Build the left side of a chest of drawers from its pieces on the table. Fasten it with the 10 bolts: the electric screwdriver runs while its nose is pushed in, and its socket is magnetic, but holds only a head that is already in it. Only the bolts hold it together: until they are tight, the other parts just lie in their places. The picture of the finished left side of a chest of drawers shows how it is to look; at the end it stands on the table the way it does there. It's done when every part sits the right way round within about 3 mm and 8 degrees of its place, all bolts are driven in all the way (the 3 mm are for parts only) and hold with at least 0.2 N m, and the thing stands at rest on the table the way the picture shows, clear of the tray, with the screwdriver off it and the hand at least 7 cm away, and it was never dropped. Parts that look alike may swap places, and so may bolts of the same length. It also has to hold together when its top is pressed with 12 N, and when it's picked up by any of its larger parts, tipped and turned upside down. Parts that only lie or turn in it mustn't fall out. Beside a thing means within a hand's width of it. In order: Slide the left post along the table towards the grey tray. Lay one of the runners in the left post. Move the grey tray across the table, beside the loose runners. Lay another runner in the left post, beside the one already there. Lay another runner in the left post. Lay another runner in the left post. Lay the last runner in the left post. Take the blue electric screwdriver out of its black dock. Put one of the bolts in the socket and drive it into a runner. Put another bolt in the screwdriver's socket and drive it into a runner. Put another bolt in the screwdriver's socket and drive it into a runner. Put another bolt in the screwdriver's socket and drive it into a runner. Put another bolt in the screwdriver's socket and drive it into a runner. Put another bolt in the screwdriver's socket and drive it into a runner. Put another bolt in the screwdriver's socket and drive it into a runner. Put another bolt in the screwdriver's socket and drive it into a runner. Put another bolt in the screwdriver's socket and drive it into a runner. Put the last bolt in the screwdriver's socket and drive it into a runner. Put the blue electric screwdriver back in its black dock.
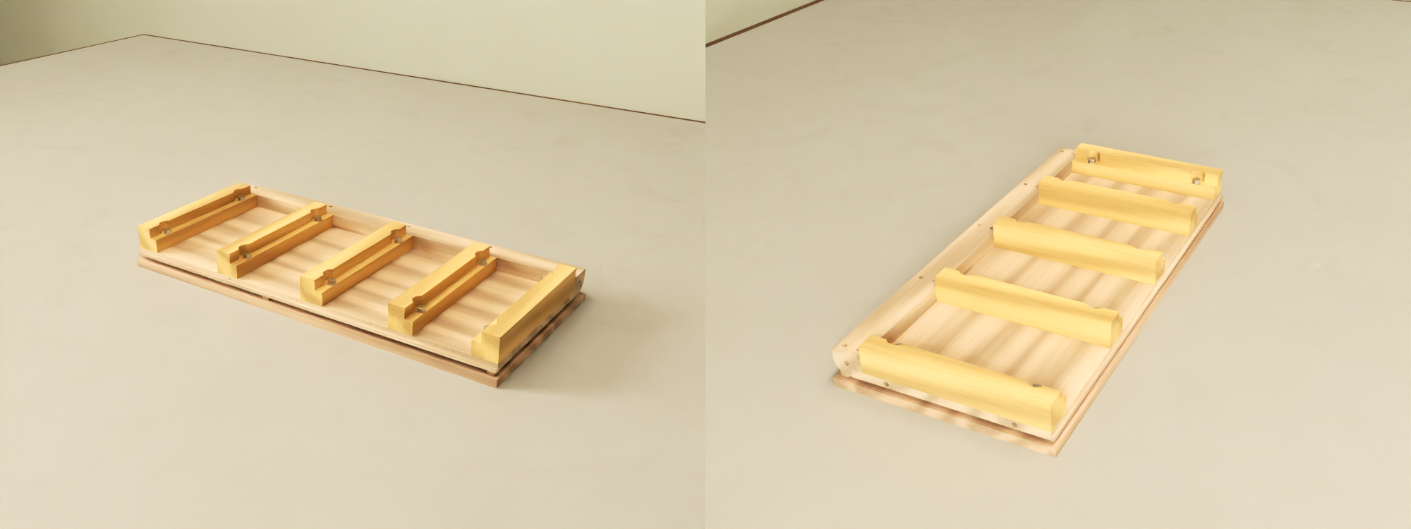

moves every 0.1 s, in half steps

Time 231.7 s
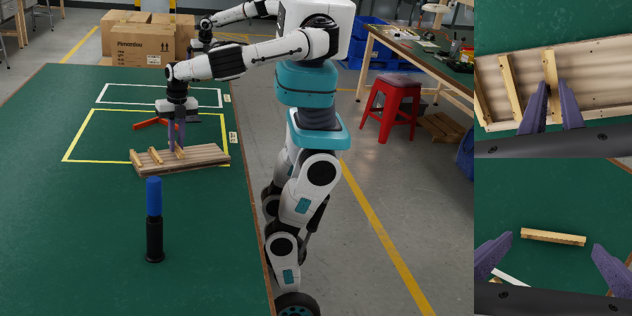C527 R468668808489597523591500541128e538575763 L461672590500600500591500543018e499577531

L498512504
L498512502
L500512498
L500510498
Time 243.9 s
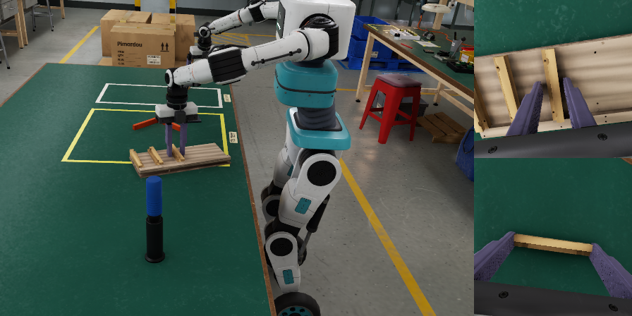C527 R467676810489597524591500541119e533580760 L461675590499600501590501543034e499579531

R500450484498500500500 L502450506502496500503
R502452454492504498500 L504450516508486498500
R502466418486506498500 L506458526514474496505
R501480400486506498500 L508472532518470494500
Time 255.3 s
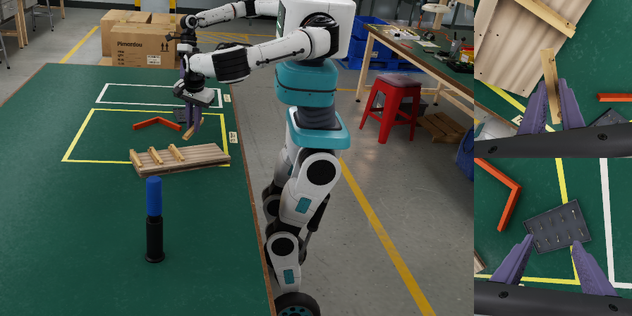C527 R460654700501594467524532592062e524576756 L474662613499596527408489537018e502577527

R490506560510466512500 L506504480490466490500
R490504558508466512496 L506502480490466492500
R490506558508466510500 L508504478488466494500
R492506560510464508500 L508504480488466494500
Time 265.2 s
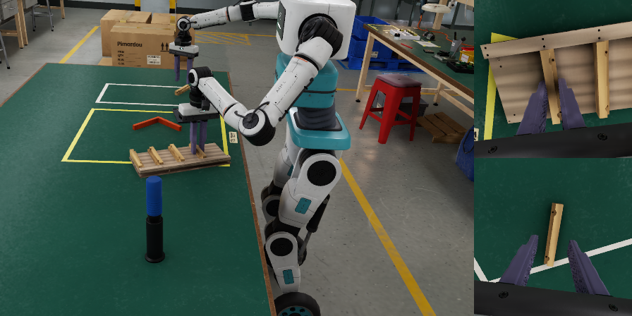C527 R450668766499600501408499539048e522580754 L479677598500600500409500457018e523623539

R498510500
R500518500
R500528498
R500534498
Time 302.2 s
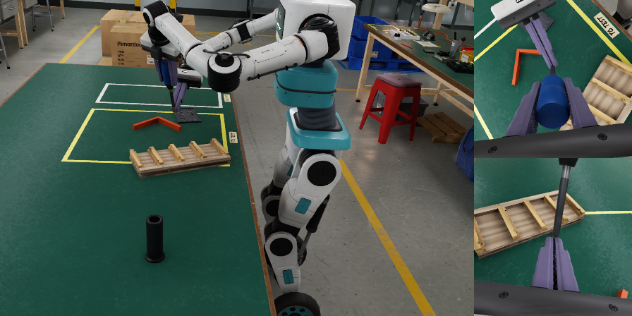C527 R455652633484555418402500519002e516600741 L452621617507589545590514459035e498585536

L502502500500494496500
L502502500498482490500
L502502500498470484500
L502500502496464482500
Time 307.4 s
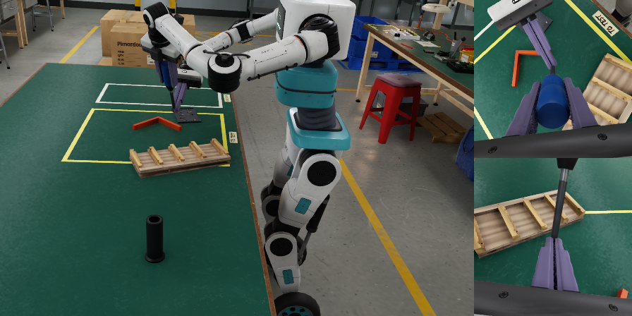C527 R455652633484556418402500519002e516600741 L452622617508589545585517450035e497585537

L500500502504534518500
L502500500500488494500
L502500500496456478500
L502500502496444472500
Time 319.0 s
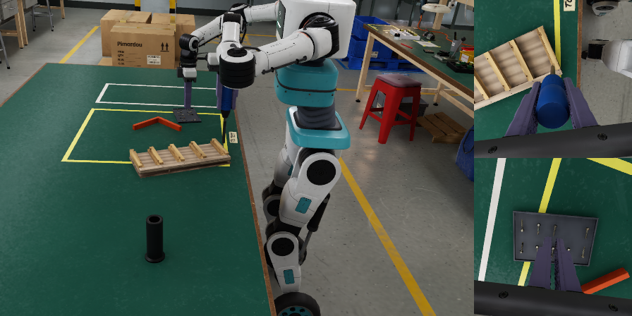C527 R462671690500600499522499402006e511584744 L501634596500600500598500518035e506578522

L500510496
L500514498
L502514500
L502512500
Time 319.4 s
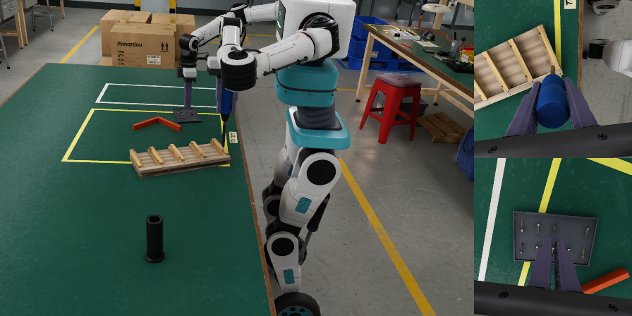C527 R462671690500600499522499402006e511584744 L501637596500600500598500518035e506579521

L500506500
L500504500
hold
L500502500
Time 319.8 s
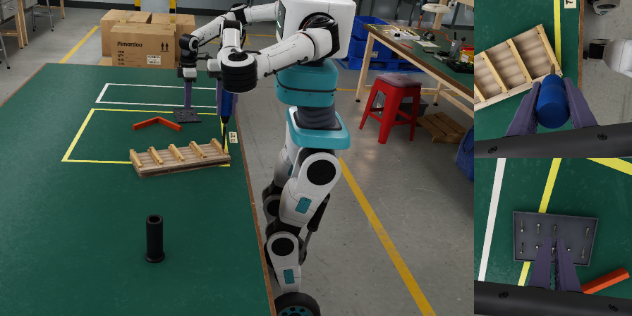C527 R462671690500600499522499402006e511584744 L501639596500600500598500518035e507580521

L498504500
L500506500
L500506500
L502506500
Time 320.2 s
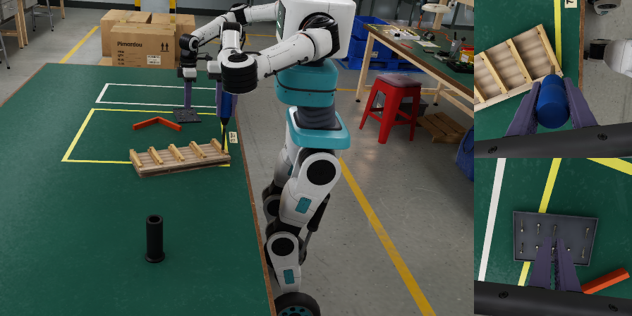C527 R462671690500600499522499402006e511584744 L501640596499600500598500518035e507581521

L502506500
hold
hold
hold
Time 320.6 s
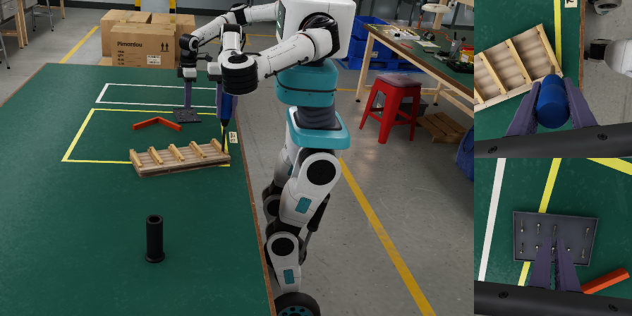C527 R462671690500600499522499402006e511584744 L501641596499600500598501518035e507582521

hold
L500498500500500498500
hold
hold
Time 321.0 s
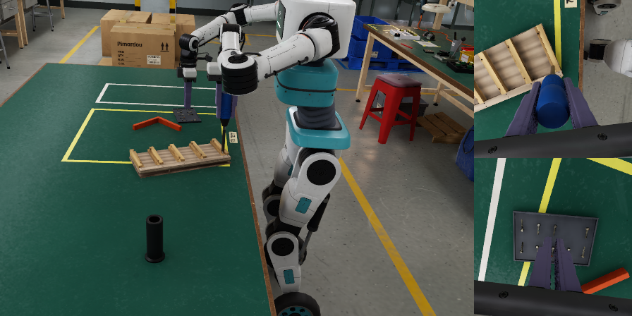C527 R462671690500600499522499402006e511584744 L501641596500600500598500518035e507582521

hold
hold
hold
hold
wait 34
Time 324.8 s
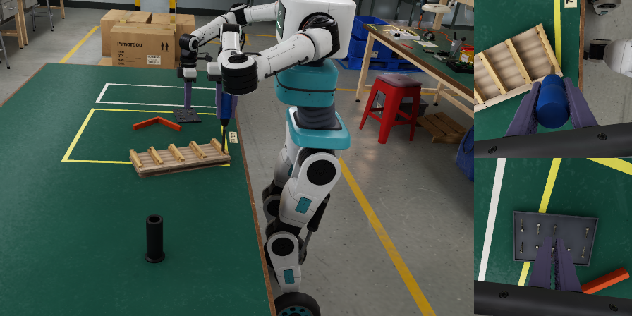C527 R462671690500600499522499402006e511584744 L501641596500600500598500518035e507582521

R502504500 L500502500
R504510500 L500506498
R508520502500502500500 L500508500
R508526502 L502510500
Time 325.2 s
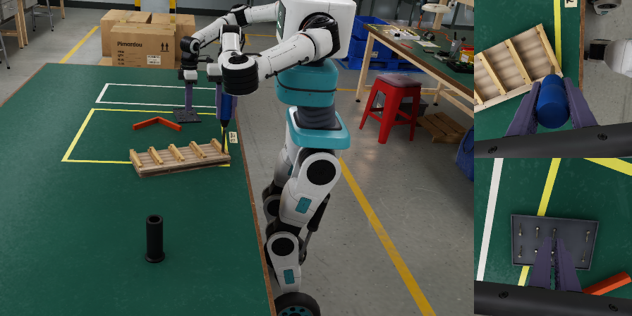C527 R463674690500600499521499402006e512585744 L501642596500600500598500518035e507582521

R506524502500502500500 L502512500
R504520500
R502516500 L500508498
R500514498
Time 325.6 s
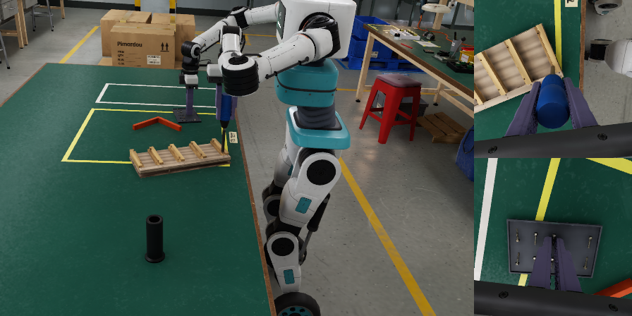C527 R464678690500600499521499402006e512587743 L501643596500600500598500518035e508582521

R498510500
hold
R500502500
R500502500500500500494
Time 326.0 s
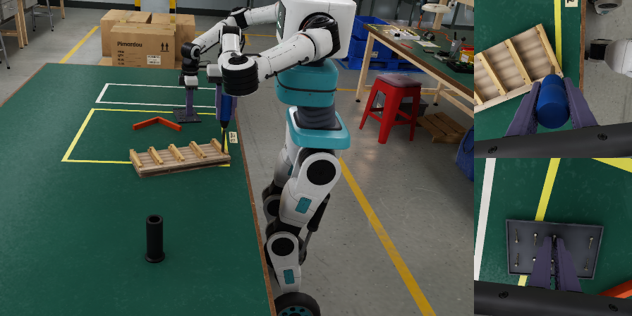C527 R463679690500600499521499402006e512588743 L501643596500600500598500518035e507582521

hold
hold
hold
hold
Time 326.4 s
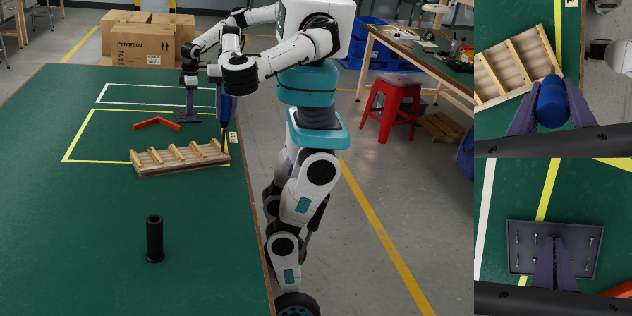C527 R463679690500600499521499402002e512588743 L501643596500600500598500518035e507582521

hold
L500508500
hold
hold
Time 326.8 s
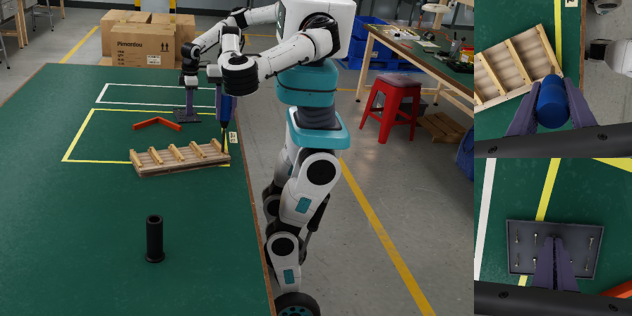C527 R463679690500600499521499402002e512588743 L500643596500600500598500518035e507582521

hold
hold
hold
L502508500
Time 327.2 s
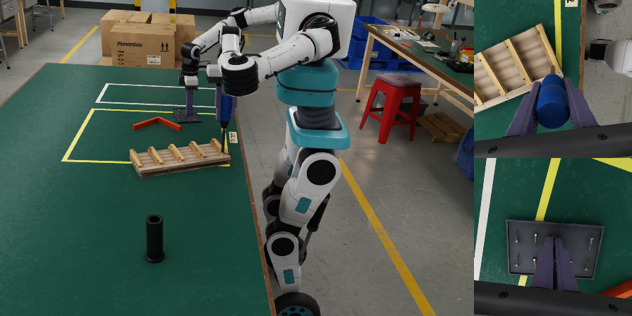C527 R463679690500600499521499402002e512588743 L500643596500600500598500518035e507582521

hold
hold
hold
hold
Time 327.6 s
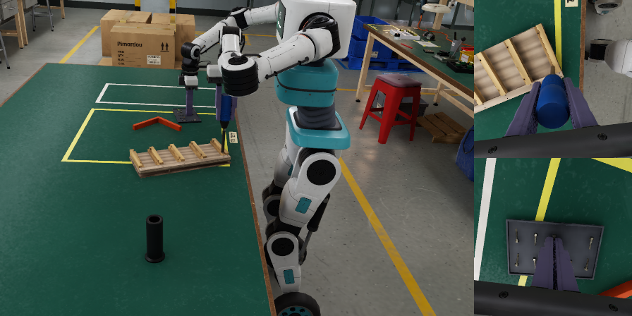C527 R463679690500600499521499402002e512588743 L501643596500600500598500518035e507583521

L500508498
hold
hold
hold
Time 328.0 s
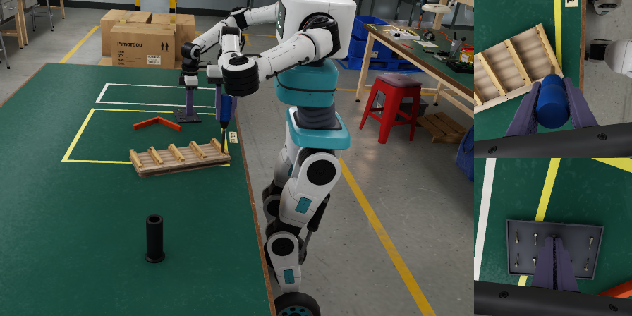C527 R464679690500600499521499402002e512588743 L500643596500600501598500518035e508583521

L502508500
hold
hold
hold
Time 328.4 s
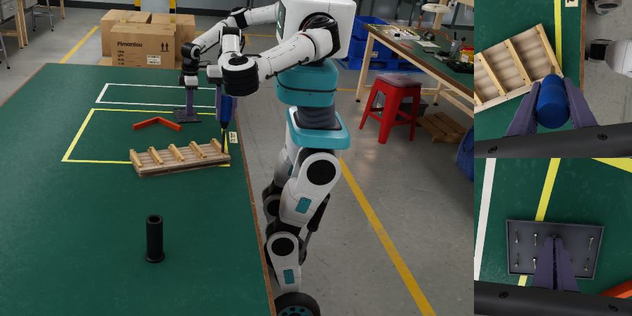C527 R464679690500600499521499402002e512588743 L501643596500600500598500518035e508583521

hold
hold
hold
L500508498
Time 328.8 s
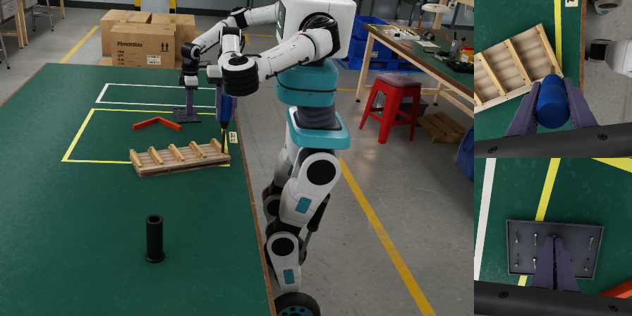C527 R464679690500600499521499402002e512588743 L501644596500600500598500518035e508583521

hold
hold
L502508500
hold
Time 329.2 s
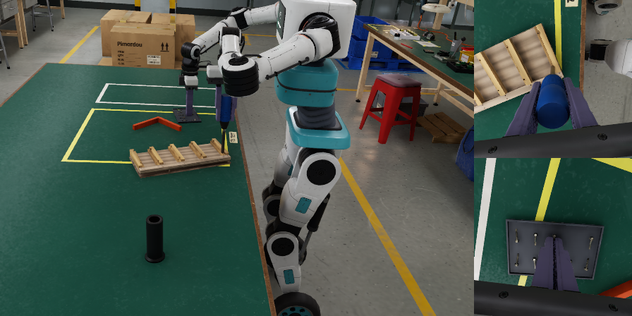C527 R464679690500600499521499402002e512588743 L500644596500600500598500518035e508583521

hold
hold
hold
L500508498
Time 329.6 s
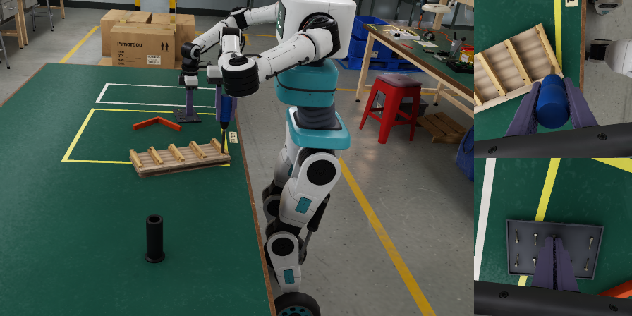C527 R464679690500600499521499402002e512588743 L501644596500600500598500518035e508583521

hold
L502508500
L502508500
hold
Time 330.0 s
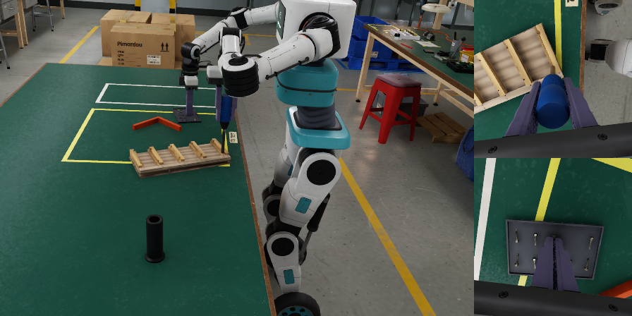C527 R464679690500600499521499402002e512588743 L501644596500600500598500518035e508583521

hold
L502508498
hold
hold
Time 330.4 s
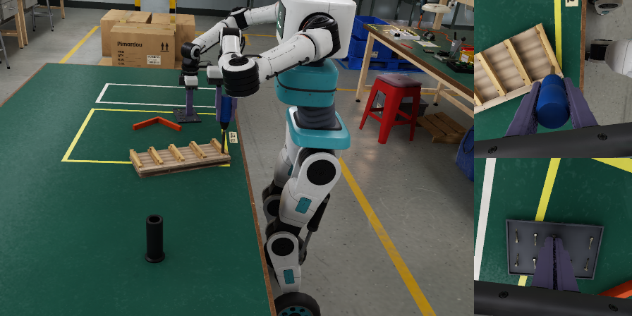C527 R464679690500600499521499402002e512588743 L501644595500600501598500518035e508583521

hold
hold
hold
hold
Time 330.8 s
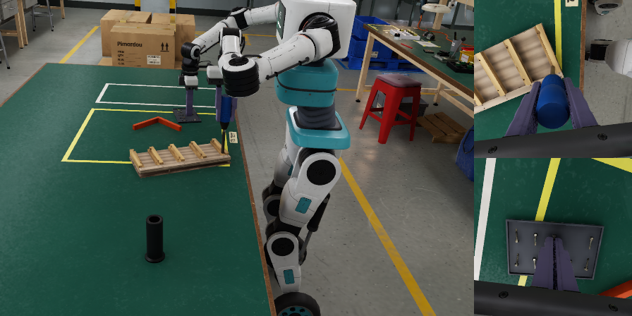C527 R464679690500600499521499402002e512588743 L501644595500600501598500518035e508583521

hold
L502508498
hold
hold
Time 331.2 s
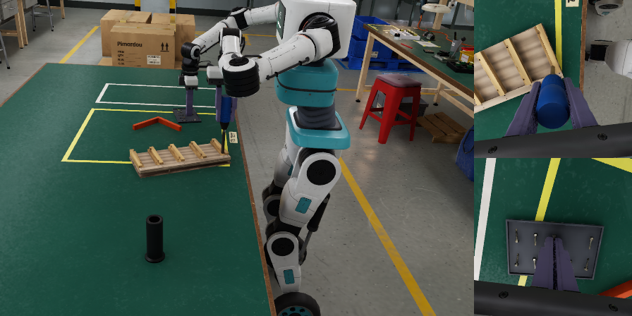C527 R464679690500600499521499402002e512588743 L501644595500600501598500518035e508583520

L500508498
hold
hold
L502508500
hold
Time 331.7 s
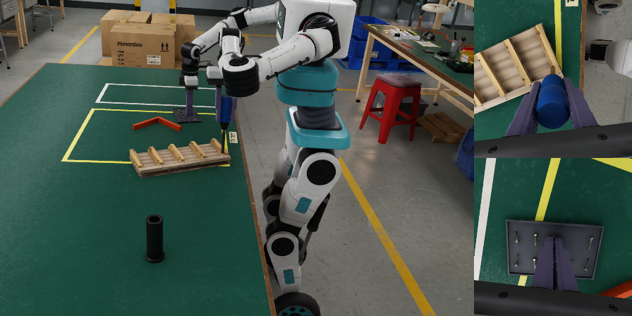C527 R464679690500600499521499402002e512588743 L500644596500600501598500518035e508583521

hold
hold
hold
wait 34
R500500500
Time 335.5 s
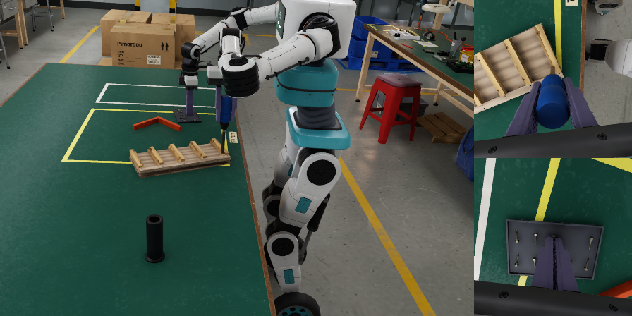C527 R464679690500600499521499402002e512588743 L501644596500600500598500518035e508583521

R500492500 L502502498
R498480500500502500500 L500498498
R498464494498506500500 L498498494504500496500
R498456486494512500500 L494502488508500492500
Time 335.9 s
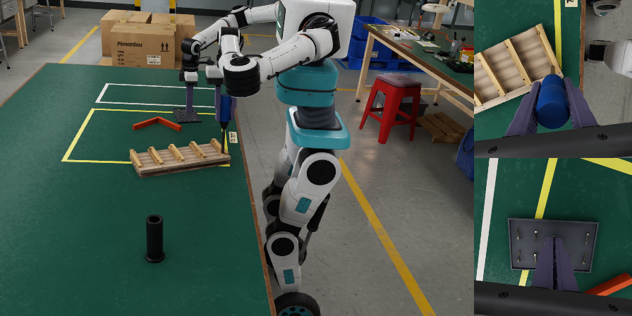C527 R463673689499600498517498402002e512586744 L500643595502600503598498518035e509583520

R496462476488522498500 L488504480514500488500
R494474468484528498500 L482506472520500482500
R494484464484532498500 L478508468524500480500
R496490464484532498500e502498504 L478510468526500480500
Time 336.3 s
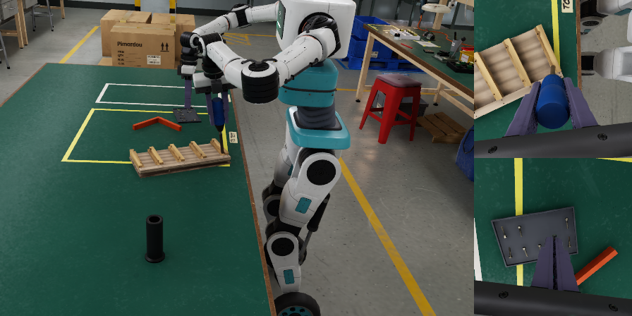C527 R462668682499599487495487401002e513585745 L496644589515597521597481516035e519582510

R496492466482532498500 L480510472522500482500
R496490466482532498500 L484508478518500486500
R498490466482532496500 L490504486510500492500
R498492466482532496500 L494496492506500496500
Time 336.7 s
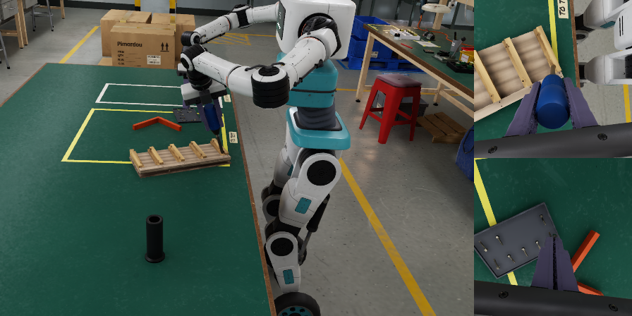C527 R461666675497597474471474408002e514586746 L493646585525591534594470513035e525583506

R496492466482532494500 L496486496
R496492466482530492500 L496478496
R494492466482530492500 L496478494
R494492466482530492500 L492478494500502500500
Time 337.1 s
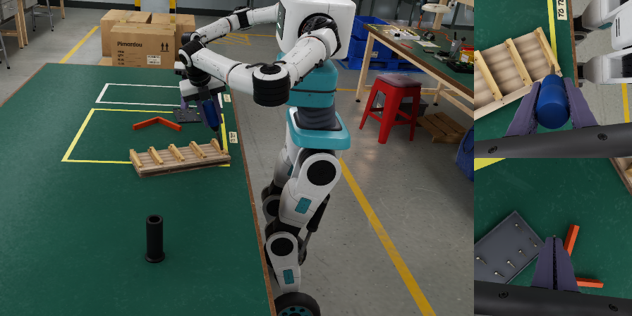C527 R460664668495593462448465422002e515588746 L492642584525591534594469512035e526582505

R494490466482530492500 L476466504504508504500
R494488464482530490500 L458452518506514510500
R496490466482528488500 L442448532508520516500e458486524
R496490466482528488500 L436448542512524520500
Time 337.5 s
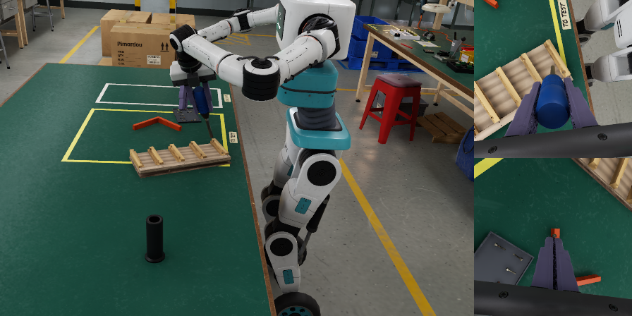C527 R459662660492587452430461441002e516590746 L482632589521591536597478499035e519580509

R494488466480528488500 L432448548512526520500
R496488466480528486500 L432448550512526522500
R496490468480526484500 L430450548512526522500
R494488468480526484500 L428448546512526522500
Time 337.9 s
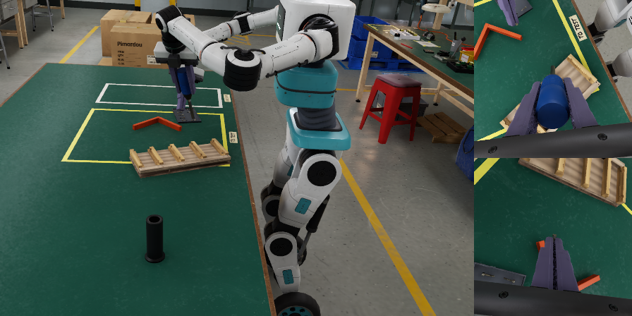C527 R458659653491580441415463463002e516593745 L466621600515590540597494477035e508578518

R496488468482526484500 L430448546510526522500
R496488468482526484500 L434454548510526524500
R496488466480524482500e500506494 L446468546508522520500
R498488466480524480500 L460486540506514514500
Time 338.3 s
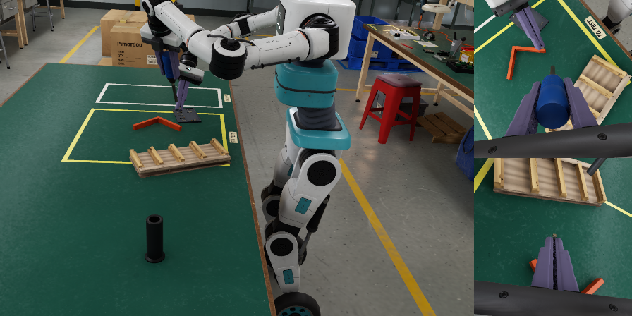C527 R457656646489572432405472486002e517595744 L453612610509589544591510460035e499574530

R498488466480522480500 L480502526504508508500
R498488466480522480500 L496510512
R496488468480522480500 L500506504
R494488468480522480500
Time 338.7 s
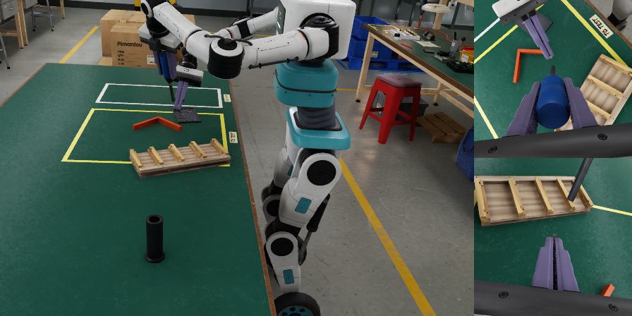C527 R456654639487563423401486506002e517598743 L452614613508589545590513458035e498575532

R496490470480520480500
R496490474484516484500
R496492482488512488500
R498496490492508492500
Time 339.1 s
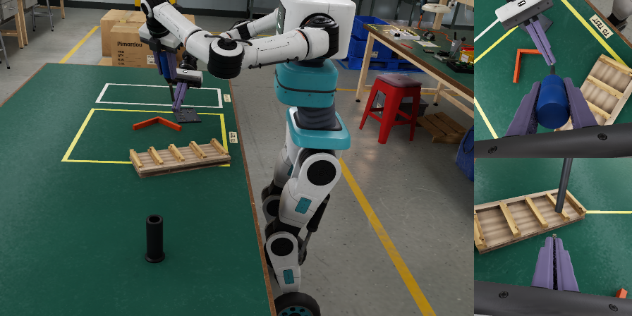C527 R455652634485556418402499518002e517601741 L452614613508589545590513458035e498575532

R498498496
hold
hold
hold
R502500500
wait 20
